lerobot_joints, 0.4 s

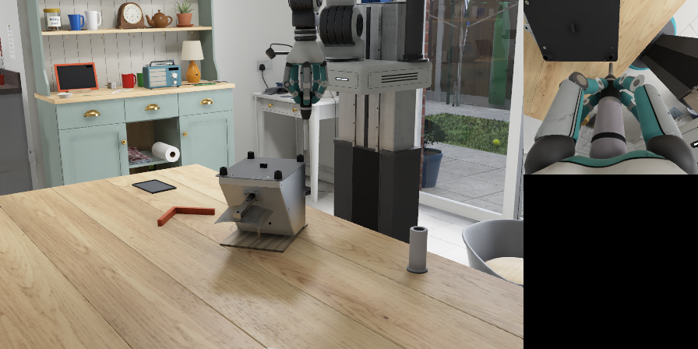R joints -33 -2 142 1 40 -130, 328 177 360, 0 1 -100, -95 31 0, 25, tips 0 -21 146, 19 -7 147, 12 16 146, -12 16 146, -20 -7 147. Torso joints 835. Base. Camera 1339 1481 571, -54 -81 -24, -83 56 -2
{"j1.pos": -32.9, "j2.pos": -2.0, "j3.pos": 141.7, "j4.pos": 0.9, "j5.pos": 39.9, "j6.pos": -129.5, "grip.pos": 16, "thumb_x.pos": 0.0, "thumb_y.pos": -21.4, "thumb_z.pos": 145.8, "index_x.pos": 19.1, "index_y.pos": -6.5, "index_z.pos": 147.0, "middle_x.pos": 11.8, "middle_y.pos": 15.8, "middle_z.pos": 145.9, "ring_x.pos": -12.0, "ring_y.pos": 16.0, "ring_z.pos": 146.5, "little_x.pos": -20.3, "little_y.pos": -6.8, "little_z.pos": 146.7, "t1.pos": 834.8, "forward.pos": 0.0, "left.pos": 0.0, "turn_left.pos": 0.0}

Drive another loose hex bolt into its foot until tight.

{"j1.pos": -31.3, "j2.pos": -2.0, "j3.pos": 141.5, "j4.pos": 1.0, "j5.pos": 40.2, "j6.pos": -131.1, "grip.pos": 6, "thumb_x.pos": -3.0, "thumb_y.pos": -2.4, "thumb_z.pos": 135.5, "index_x.pos": -7.9, "index_y.pos": 2.4, "index_z.pos": 129.0, "middle_x.pos": -0.2, "middle_y.pos": -1.2, "middle_z.pos": 133.9, "ring_x.pos": 4.0, "ring_y.pos": -9.0, "ring_z.pos": 127.5, "little_x.pos": 8.6, "little_y.pos": 0.3, "little_z.pos": 127.7, "t1.pos": 834.9, "forward.pos": -0.2, "left.pos": 0.0, "turn_left.pos": 0.0}
